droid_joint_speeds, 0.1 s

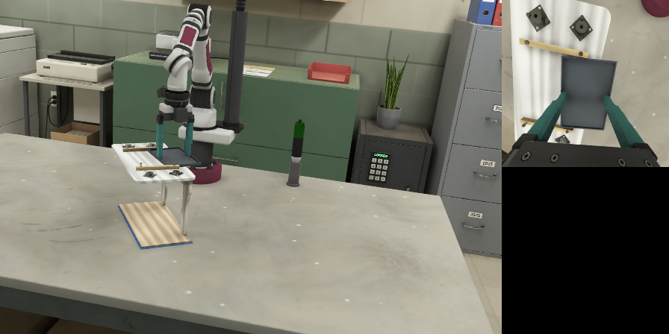R joints -5 22 97 -19 72 -56, 396 36 205, 0 0 -100, -66 75 0, 71. Camera 1778 473 669, -94 -15 -32, -19 98 9

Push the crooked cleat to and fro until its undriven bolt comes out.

[0.00, 0.00, 0.00, 0.00, 0.00, 0.00, 0.00]
